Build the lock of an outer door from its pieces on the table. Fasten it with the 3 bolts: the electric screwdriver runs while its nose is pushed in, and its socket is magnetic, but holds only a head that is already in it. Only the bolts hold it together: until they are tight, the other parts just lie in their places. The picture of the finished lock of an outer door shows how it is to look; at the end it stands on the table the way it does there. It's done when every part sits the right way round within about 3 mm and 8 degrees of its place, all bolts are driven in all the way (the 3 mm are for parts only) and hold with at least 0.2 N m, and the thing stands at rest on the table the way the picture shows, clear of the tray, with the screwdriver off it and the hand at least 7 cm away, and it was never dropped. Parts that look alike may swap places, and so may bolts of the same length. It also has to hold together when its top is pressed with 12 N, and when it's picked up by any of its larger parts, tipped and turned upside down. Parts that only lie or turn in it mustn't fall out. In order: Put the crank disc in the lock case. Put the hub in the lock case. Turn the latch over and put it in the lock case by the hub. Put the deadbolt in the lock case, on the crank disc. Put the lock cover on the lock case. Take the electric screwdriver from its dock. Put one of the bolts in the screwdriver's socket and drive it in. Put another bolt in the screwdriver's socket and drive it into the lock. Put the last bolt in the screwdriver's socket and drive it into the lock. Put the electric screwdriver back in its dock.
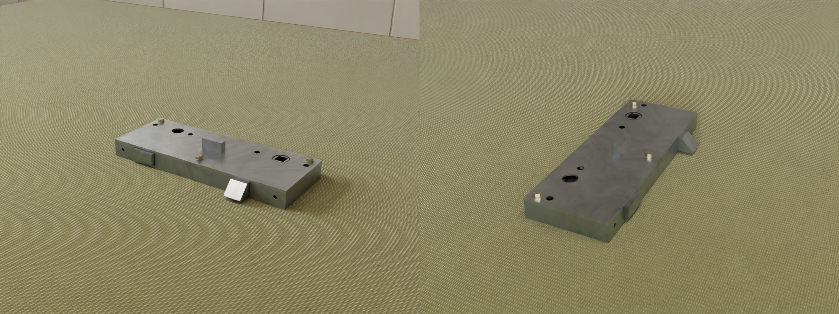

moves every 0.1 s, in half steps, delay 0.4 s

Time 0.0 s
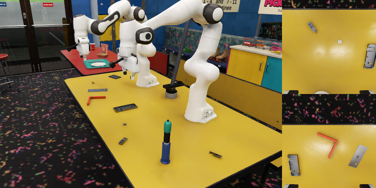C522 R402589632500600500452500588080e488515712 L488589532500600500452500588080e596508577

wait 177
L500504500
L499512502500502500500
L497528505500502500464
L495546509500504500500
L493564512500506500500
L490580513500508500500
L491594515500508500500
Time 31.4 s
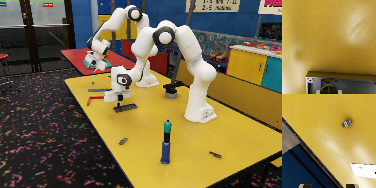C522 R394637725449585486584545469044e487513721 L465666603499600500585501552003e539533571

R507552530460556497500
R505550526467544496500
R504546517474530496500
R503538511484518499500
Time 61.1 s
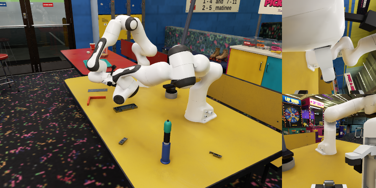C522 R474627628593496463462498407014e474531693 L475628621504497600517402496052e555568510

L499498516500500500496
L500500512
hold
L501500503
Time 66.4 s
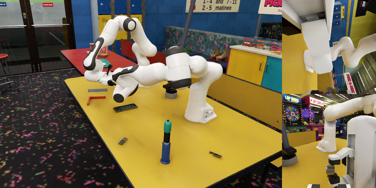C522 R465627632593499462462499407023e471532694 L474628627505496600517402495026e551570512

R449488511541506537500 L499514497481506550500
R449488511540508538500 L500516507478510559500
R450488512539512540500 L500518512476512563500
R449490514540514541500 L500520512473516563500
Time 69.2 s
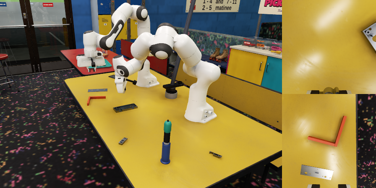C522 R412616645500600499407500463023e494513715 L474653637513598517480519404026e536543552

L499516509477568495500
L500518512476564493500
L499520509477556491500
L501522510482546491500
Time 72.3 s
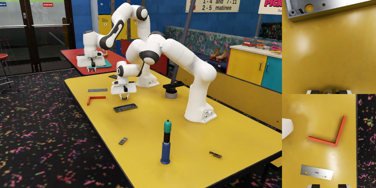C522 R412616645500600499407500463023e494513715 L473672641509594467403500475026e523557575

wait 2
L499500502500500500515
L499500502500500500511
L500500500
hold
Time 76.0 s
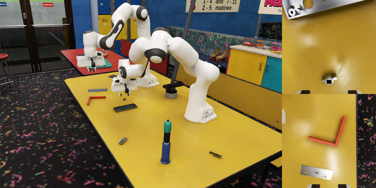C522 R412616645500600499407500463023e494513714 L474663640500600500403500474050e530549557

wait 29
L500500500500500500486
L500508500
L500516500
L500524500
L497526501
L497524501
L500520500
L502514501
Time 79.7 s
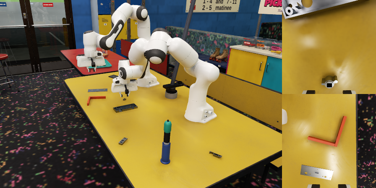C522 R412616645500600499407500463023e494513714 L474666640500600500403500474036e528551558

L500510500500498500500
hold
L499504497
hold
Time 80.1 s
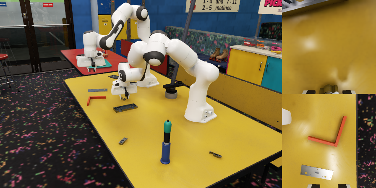C522 R412616645500600499407500463023e494513714 L474671640500600500403500474036e527554558

L500504500
hold
hold
hold
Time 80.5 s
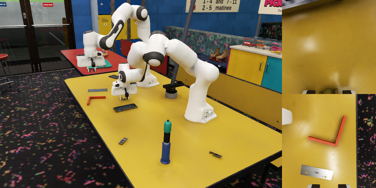C522 R412616645500600499407500463023e494513714 L473672640500600500404500473036e527554559

hold
hold
L500500500500500500465
hold
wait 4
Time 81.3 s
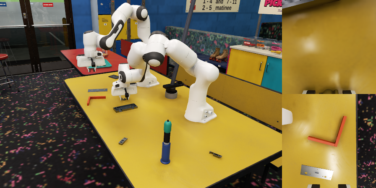C522 R412616645500600499407500463023e494513714 L473672640500600500404500474036e526555559

hold
hold
hold
hold
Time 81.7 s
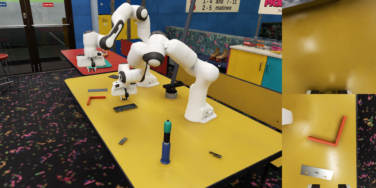C522 R412616645500600499407500463023e494513714 L473672640500600500404500474026e526555559

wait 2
L500496500
L500492500
L500484500
L500474500
L500466496
L507464488e517478480
L513466475
L522472460
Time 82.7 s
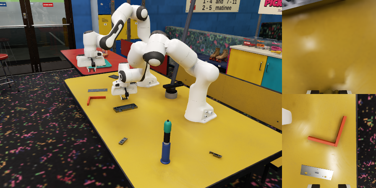C522 R412616645500600499407500463023e494513714 L474670640500600500404500474026e527554559

L530480443
L538486427
L541494422501502498500
L539502428
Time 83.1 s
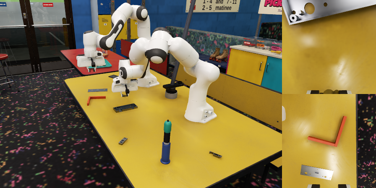C522 R412616645500600499407500463023e494513714 L475663638500600500404500474026e531549555

L535512439
L525520455498500499500
L516526470
L507528485
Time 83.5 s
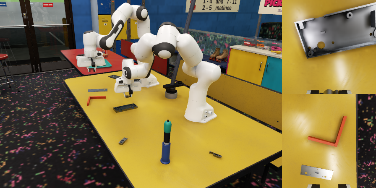C522 R412616645500600499407500463023e494513715 L484660622499600500403500474026e542539545

L503524495
L500516500
L498508499
L500504500
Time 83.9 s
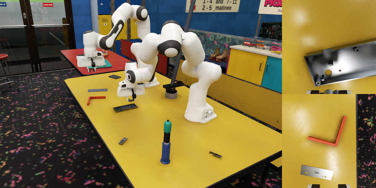C522 R412616645500600499407500463023e494513714 L488663613500600500403500475026e544538543

hold
L500500500
hold
hold
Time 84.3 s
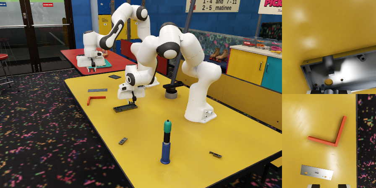C522 R412616645500600499407500463023e494513714 L488667613500600500403500475026e542541543

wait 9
L500504500501500498500
L498508499502500497500
L498510499
L500508500
L502506501
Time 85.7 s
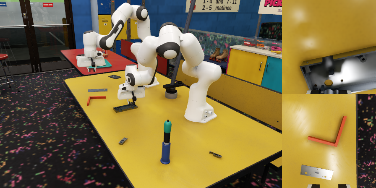C522 R412616645500600499407500463023e494513714 L488667613500600500403500475026e542541542

L500506500
L500506500
L500506500
L500504500
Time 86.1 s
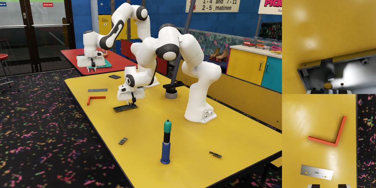C522 R412616645500600499407500463023e494513714 L488669613502600501403502475026e541543542

hold
L501506498498500499500
hold
hold
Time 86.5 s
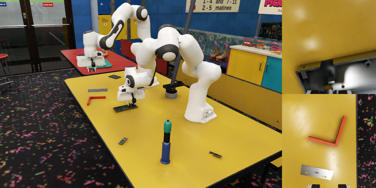C522 R412616645500600499407500463023e494513714 L488670613502600501403502475026e540543542

L503506499500500500500
hold
hold
hold
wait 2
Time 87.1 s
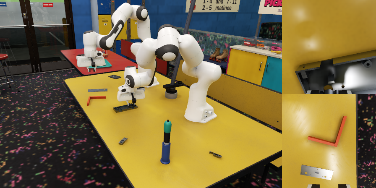C522 R412616645500600499407500463023e494513714 L488670613502600501403502475026e540543542

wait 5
L501504498
L501500498
L501498498
L500494500
L500494500
hold
L500502500
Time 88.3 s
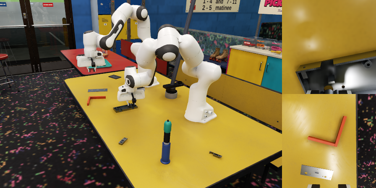C522 R412616645500600499407500463023e494513714 L488670613502600501403502475026e540543542

L500504500
L500506500
L500506500
L503506499
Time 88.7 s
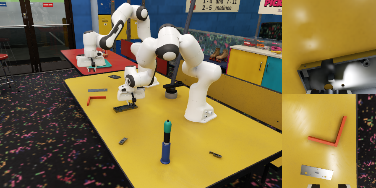C522 R412616645500600499407500463023e494513714 L488669613502600501403502475026e541543542

L503506499
hold
L503508499498502499500
hold
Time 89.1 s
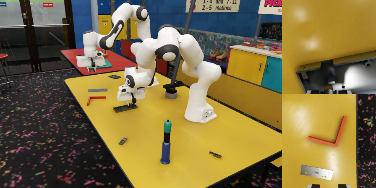C522 R412616645500600499407500463023e494513714 L488670613502600501403502475026e540543542

L500500500500500500500
hold
hold
hold
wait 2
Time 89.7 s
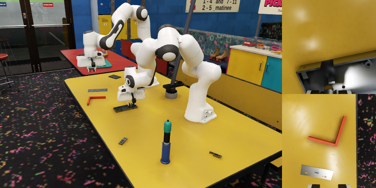C522 R412616645500600499407500463023e494513714 L488670613502600501403503475026e540543542

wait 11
L499496497498500499500
L499492497
hold
hold
L500502500
L500506500
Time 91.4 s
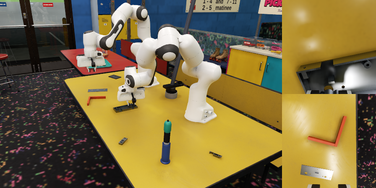C522 R412616645500600499407500463023e494513714 L488670612503600500403503475026e540543542

L500506500
L502506501
L502506501
hold
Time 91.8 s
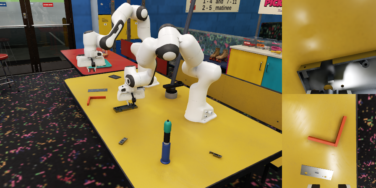C522 R412616645500600499407500463023e494513714 L488670612503600500403503475026e541543542

L500502500
hold
hold
hold
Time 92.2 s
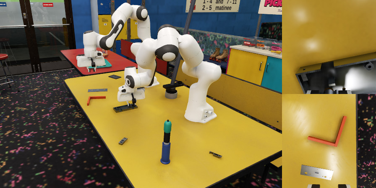C522 R412616645500600499407500463023e494513714 L488671612503600500403503475026e540543542

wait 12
L499500502
hold
L500502500
L500504500
L500504500
L500504500
hold
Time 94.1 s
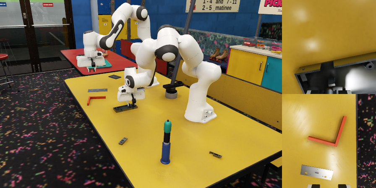C522 R412616645500600499407500463023e494513714 L488671613503600500403503475026e540544542

L500502500
hold
hold
hold
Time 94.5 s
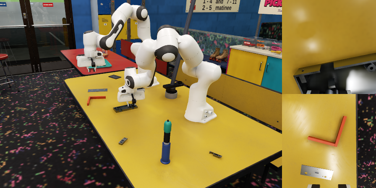C522 R412616645500600499407500463023e494513714 L488672613503600500403503475026e539544542

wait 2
L500500500500494500500
L502500501500486500500
L502500501500482500500
L500500500500482500500
L500502500500486500500
hold
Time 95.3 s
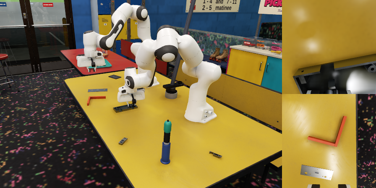C522 R412616645500600499407500463023e494513714 L488672613503600500404503472026e539544543

hold
hold
hold
L499502502500500500515
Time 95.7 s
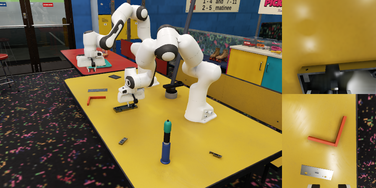C522 R412616645500600499407500463023e494513714 L489672613503600500408503462025e539543543

L499502502500500500504
hold
hold
hold
hold
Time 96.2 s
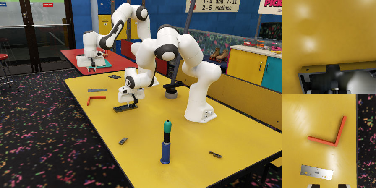C522 R412616645500600499407500463023e494513714 L488672613502600500408502462036e539543543

hold
hold
hold
hold
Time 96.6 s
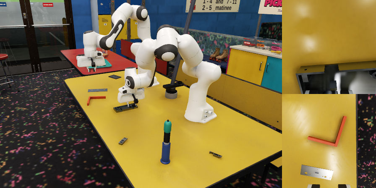C522 R412616645500600499407500463023e494513714 L489672613503600500408503462030e539544543

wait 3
L498494499
L499488497
L500482500
L500478500
L501478503
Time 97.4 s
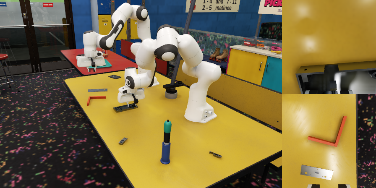C522 R412616645500600499407500463023e494513714 L489672613503600500408503462030e539544543

L500482500
L502488501
hold
hold
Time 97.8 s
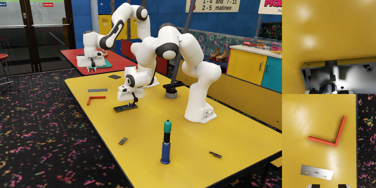C522 R412616645500600499407500463023e494513714 L488669613502600500408502462029e541541543

hold
hold
hold
hold
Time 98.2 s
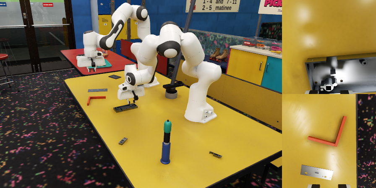C522 R412616645500600499407500463023e494513714 L489666613503600500408502462029e543539543

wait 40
L500496500
L500488500
L500480496500498500500
L504474490500494500500
L511470478500486500500
L518470467502478501500
L526478446502468501500
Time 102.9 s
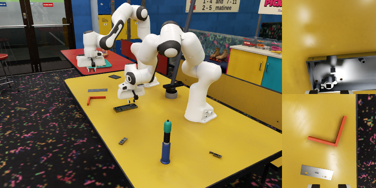C522 R412616645500600499407500463023e494513714 L489664613502600500408502462029e543539543

L534486429502458501515
L541490417502450501500
L545492411502446501500
L547494409502444501500
